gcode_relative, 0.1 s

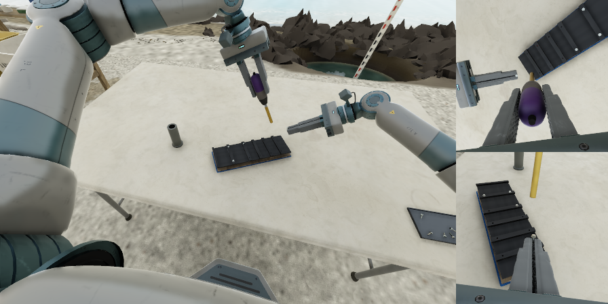R 680 -98 862, -2 82 -57, 100 2 -1, 2. L 668 43 1018, 1 -44 -90, -1 90 -44, 33. Base. Head 14 50. Camera 132 18 1335, 62 16 -77, 24 -97 0

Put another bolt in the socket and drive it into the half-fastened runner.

T1 G91 G1 X-0.3 Y-0.4 Z0.2 A0.0 B0.0 C0.0 S0.0
T2 G91 G1 X2.9 Y-11.3 Z-2.1 A0.0 B0.0 C0.0 S0.1
